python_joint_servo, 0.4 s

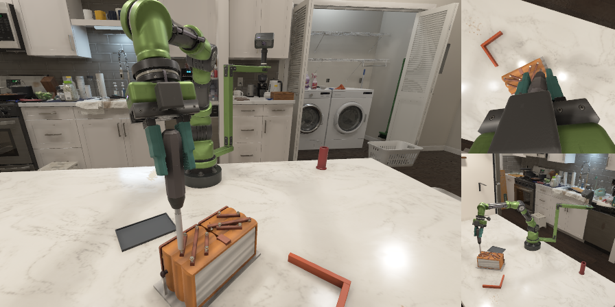R joints 33 30 -31 64 3 88 -71, 368 -402 287, 33 -11 -94, -32 -95 0, 33. Camera 634 -599 417, -59 74 -33, 78 62 0
arm.servo_j([0.584, 0.532, -0.543, 1.124, 0.058, 1.543, -1.236])
arm.gripper.move(0.033)

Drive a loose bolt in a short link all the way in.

arm.servo_j([0.581, 0.534, -0.540, 1.145, 0.068, 1.518, -1.231])
arm.gripper.move(0.023)
